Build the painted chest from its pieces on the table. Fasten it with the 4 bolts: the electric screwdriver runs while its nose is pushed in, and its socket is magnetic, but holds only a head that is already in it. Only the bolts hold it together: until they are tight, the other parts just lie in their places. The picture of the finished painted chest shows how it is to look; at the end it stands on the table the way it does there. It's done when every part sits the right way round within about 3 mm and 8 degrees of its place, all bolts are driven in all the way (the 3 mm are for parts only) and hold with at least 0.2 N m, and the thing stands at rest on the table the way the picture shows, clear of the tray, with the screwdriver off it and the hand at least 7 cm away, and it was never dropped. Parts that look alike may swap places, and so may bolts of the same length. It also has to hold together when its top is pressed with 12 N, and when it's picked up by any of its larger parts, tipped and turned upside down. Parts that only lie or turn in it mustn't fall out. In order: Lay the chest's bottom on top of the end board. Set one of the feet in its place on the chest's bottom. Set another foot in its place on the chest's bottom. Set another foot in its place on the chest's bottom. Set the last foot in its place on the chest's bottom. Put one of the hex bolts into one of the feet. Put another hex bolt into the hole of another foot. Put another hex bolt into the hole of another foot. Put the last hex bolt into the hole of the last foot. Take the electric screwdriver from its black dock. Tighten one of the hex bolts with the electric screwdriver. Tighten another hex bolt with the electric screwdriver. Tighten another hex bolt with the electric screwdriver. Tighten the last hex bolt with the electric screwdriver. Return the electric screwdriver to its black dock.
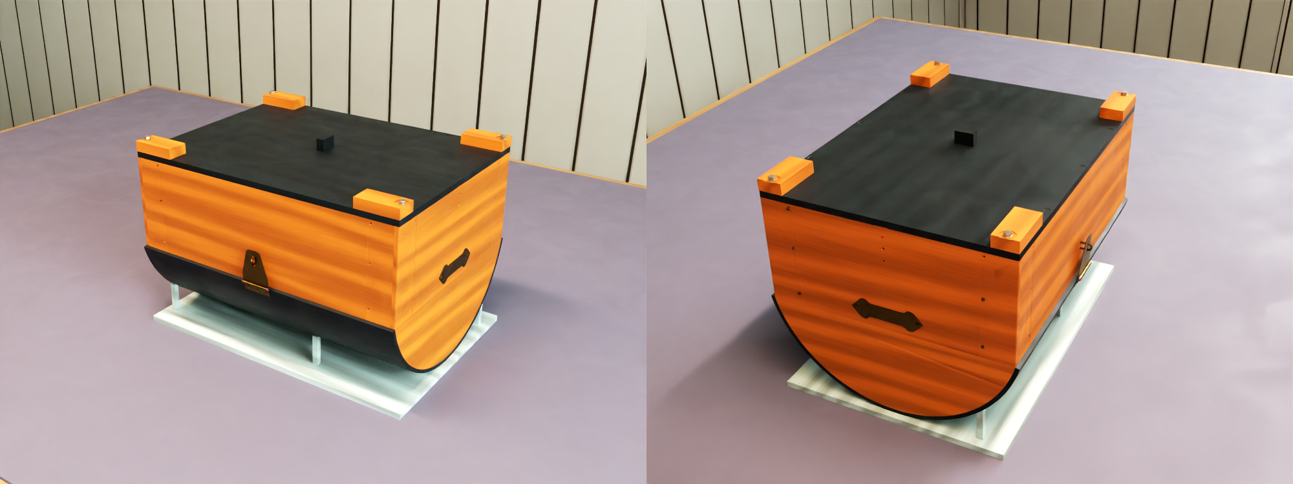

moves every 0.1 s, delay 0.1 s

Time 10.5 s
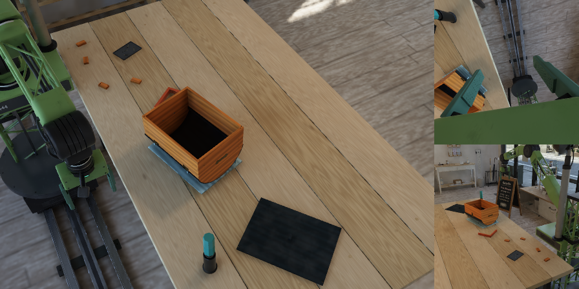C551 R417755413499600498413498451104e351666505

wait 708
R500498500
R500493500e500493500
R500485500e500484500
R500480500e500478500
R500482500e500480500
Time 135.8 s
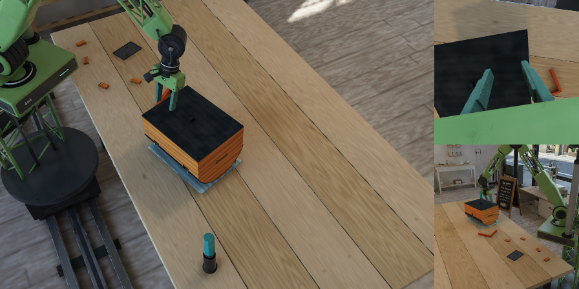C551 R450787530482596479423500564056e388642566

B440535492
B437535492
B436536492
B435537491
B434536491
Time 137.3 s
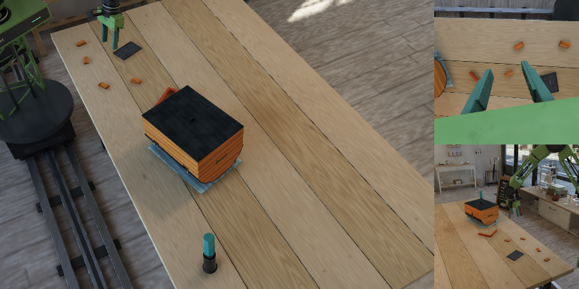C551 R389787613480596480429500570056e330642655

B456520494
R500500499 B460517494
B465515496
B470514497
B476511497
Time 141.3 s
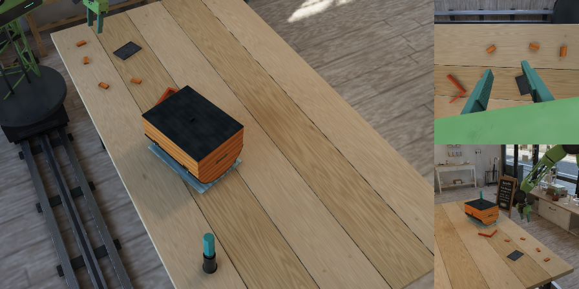C551 R371787637480596481431500572056e312642683

R501521483495497504500
R501530477492495506500
R500536473490493507500
R500541472489492509500
R500543473488491509500
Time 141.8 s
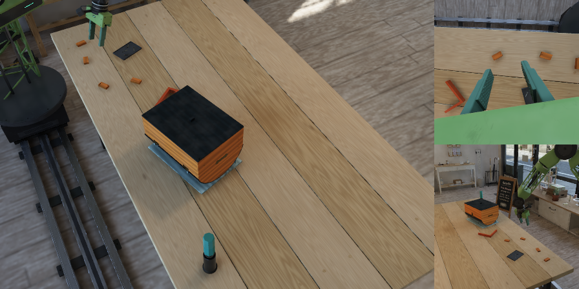C551 R371800627474592470426501567056e322651677

R501545474487491509500
R501544476487492509500
R502542480488492509500
R503539485489492508500
R502534491491494506500
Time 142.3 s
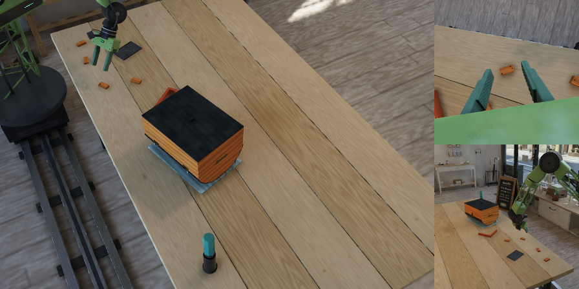C551 R372823614466578448417501555056e342672671

R501529495494496504500
R500521498497498502500
R500513499499499501500
R500508499
hold
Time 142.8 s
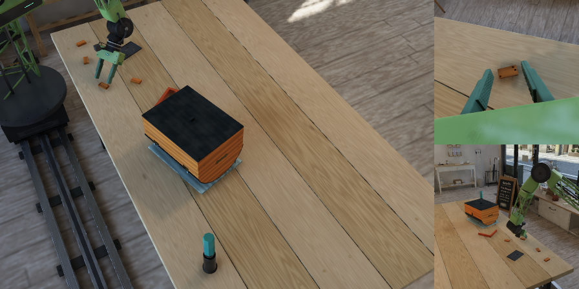C551 R372836612465571439413500550056e352685669

hold
hold
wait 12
R500501500
R500504498499500500500
R500508498
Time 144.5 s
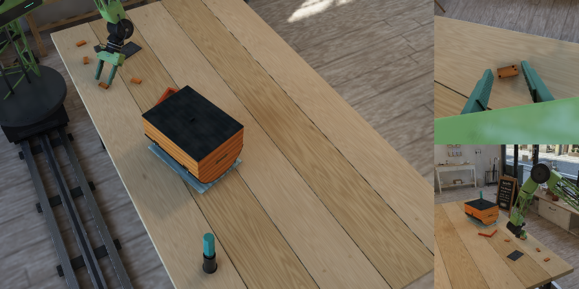C551 R372837611465571439413500550056e352686669

R500510499
R500509500
hold
hold
R500499500500500500460
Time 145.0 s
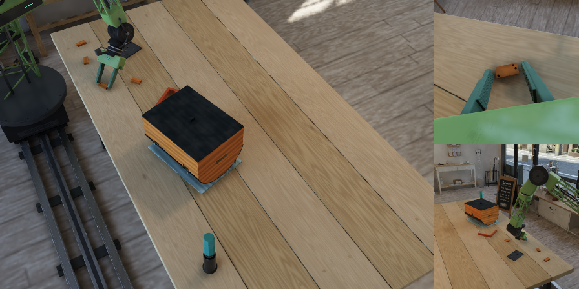C551 R372841611465570438413500550056e354689668

R500500500500500500460
R500500500500500500460
R500500500500500500490
R500500500500500500490
R500500500500500500490
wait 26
R500499500
R500495500
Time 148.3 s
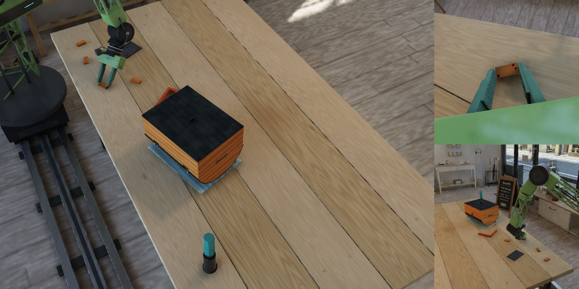C551 R372841611465570438413500550043e354689668

R500491500501500499500
R501490501505500497500
R501493502509500495500
R501495503513500493500
R502497504515500491500
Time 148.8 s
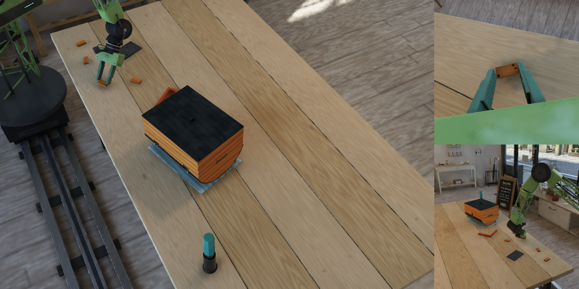C551 R373837611467575443413500549043e350684667

R502498503516500490500
R501498502517500490500
R501497501517500490500
R502497501517500490500
R501498501516500491500
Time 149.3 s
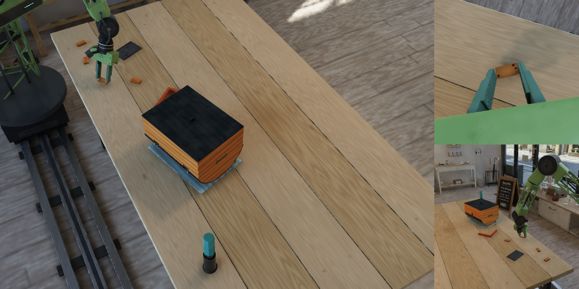C551 R373836613481592467413500549043e338674660

R501499500515500491500
R501499500514500492500
R500500499513500492500
R500501500513500492500
R500501500513500492500
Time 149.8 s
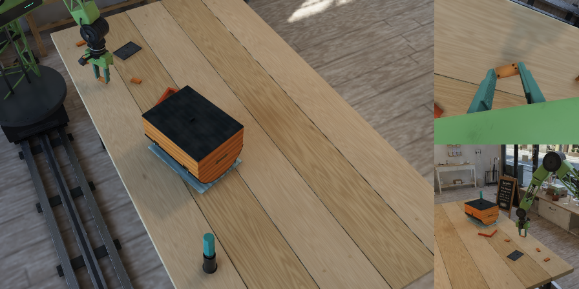C551 R374835613495600492413500549043e330671650

R501502500514500492500
R500502499515500491500
R500501499516500491500
R501500500517500490500
R502500500517500490500
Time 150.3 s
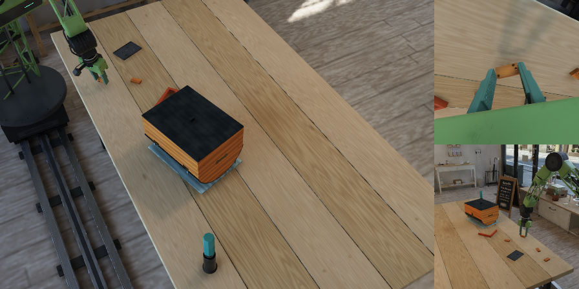C551 R373836613510598517413500550043e323673639

R501501500517500490500
R501502501517500490500
R500501500517500490500
R499500500516500490500
R500500499515500491500
